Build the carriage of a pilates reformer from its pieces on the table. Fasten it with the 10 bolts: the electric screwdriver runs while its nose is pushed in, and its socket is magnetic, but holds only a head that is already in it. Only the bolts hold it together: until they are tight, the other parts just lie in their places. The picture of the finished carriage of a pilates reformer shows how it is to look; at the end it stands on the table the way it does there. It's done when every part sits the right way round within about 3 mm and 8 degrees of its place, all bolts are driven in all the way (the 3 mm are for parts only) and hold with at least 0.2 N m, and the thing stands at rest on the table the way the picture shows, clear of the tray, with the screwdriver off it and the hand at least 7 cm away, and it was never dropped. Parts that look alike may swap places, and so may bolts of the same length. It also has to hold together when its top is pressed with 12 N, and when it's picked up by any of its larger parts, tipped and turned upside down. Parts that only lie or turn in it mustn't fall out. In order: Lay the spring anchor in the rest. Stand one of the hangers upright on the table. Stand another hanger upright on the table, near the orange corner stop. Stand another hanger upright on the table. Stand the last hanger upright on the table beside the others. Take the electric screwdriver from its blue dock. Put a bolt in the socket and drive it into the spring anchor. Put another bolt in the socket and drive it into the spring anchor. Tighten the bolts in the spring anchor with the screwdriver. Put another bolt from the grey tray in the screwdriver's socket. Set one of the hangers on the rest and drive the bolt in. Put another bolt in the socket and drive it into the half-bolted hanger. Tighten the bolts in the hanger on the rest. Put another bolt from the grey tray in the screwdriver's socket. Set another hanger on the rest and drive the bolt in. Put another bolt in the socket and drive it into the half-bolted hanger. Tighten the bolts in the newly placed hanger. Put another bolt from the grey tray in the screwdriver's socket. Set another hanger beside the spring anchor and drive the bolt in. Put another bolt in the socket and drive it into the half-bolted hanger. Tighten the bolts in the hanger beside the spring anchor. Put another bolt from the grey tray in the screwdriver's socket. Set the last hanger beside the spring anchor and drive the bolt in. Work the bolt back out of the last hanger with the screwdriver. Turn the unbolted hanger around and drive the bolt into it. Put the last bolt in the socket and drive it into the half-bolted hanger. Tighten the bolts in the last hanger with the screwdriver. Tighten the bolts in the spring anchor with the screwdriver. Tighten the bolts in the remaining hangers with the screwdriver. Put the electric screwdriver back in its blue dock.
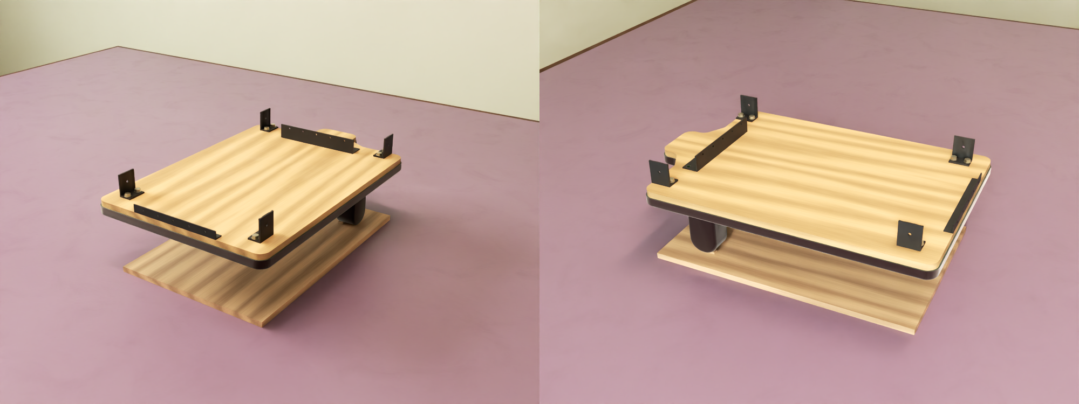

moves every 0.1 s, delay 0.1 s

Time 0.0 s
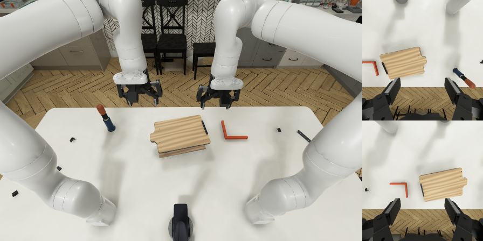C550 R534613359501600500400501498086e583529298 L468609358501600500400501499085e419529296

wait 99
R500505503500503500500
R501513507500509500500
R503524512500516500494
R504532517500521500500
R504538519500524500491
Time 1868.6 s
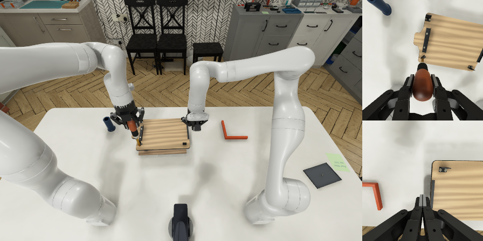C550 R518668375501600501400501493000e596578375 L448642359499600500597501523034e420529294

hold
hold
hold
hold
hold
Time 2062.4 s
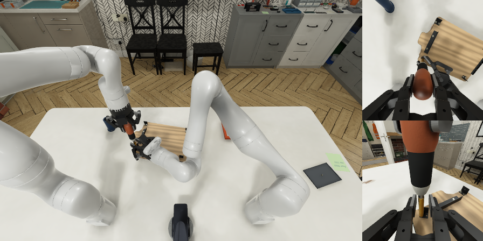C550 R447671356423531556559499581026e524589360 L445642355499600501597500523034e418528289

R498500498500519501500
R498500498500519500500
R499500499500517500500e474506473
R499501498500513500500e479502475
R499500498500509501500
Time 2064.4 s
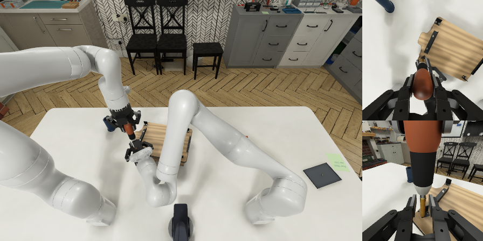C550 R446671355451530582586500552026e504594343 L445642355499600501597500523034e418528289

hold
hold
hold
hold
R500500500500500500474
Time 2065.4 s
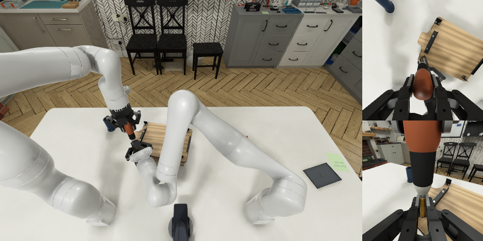C550 R446671355451530582586500552009e504592341 L445642355499600501597500523034e418528289

hold
R499500500500497500500
R499500500500493500500e507490502
R499500501500488499500
R499500501500485499500
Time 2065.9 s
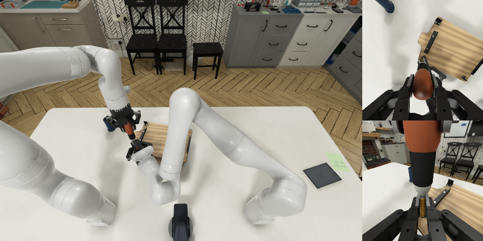C550 R446671355445530578582500558010e505590341 L445642355499600501597500523034e418528289

R500499501500483499500
R500499500500483499500
R501500500500484499500
R501500500500484500500
R501500500500484499500
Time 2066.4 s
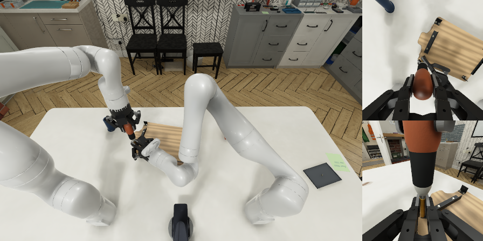C550 R446671355423530557560500580010e518584351 L445642355499600501597500523034e418528289

R501500500500484499500e534493523
R501500500500485499500
R501500501500485499500
R501500501500485500500 L500499501
R501500501500486500500
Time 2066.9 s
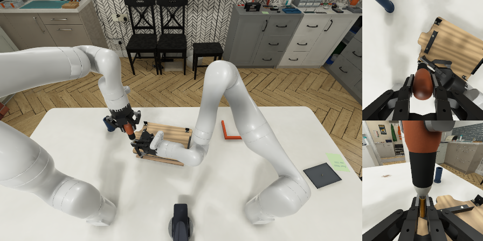C550 R446671355410530532533500594010e535580363 L445642355499600501597500523034e418528289

R501500501501486499500
R501500501501486499500
R501500501500487500500
R501500501500488500500
R501500501500488500500
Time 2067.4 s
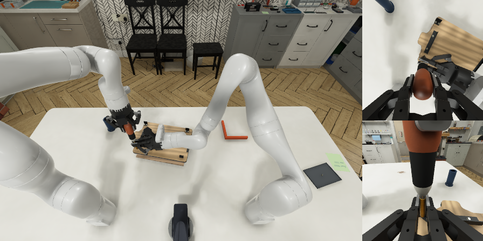C550 R446671355405530508508500600010e553580372 L445642355499600501597500523034e418528289

R501500501500489500500
R501500501501490500500
R501500501500491500500
R501499501500492500500
R501499501500493500500
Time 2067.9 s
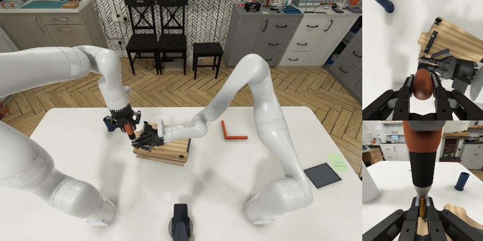C550 R446671355405530489488500599010e567585378 L445642355500600501597500523034e418528289

R500500502501495500500
R500500502500496500500e510509506
R500499502500497500500
R500499502500497500500
R500499502500496501500
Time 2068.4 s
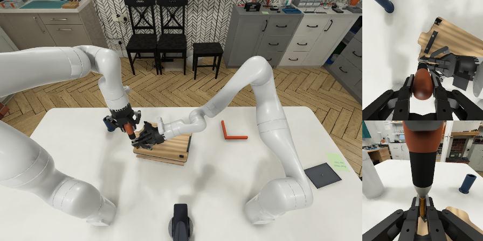C550 R446671356407531481480500598010e573589381 L445642355500600501597500523034e418528289

R500499502500496501500
R500499502501496500500
R500499501500496500500
R500499501500496500500e500501500
R501499501500495500500
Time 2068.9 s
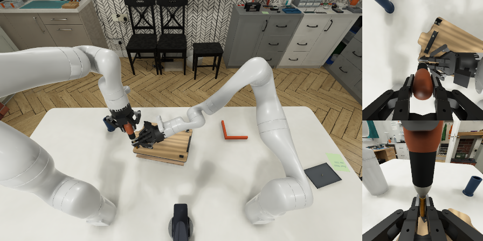C550 R446671356409530473472500596010e573591382 L445642355500600501597500523034e418528289

R500499501500494501500
R500499501501493501500
R500499501501490500500
R500499502500488500500
R500499502500486500500
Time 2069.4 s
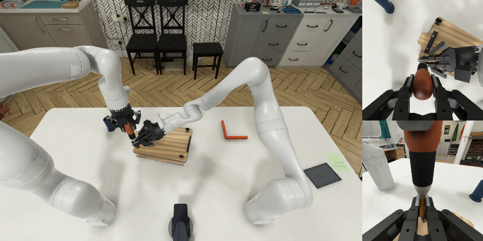C550 R446671356412530462460500592010e569590381 L445642355499600501597500523034e418528288

R500499501500485500500
R499499501500484500500
R499499501500484500500
R499499501500486500500
R499499501500489500500
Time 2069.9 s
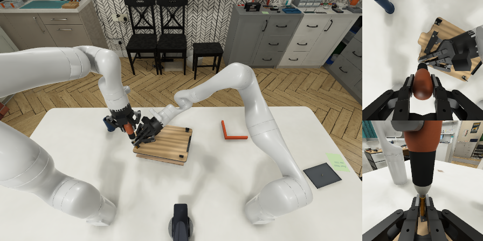C550 R446671357429530437434500575010e556593379 L445642355499600501597500523034e418528288

R499499501500494501500
hold
hold
hold
hold
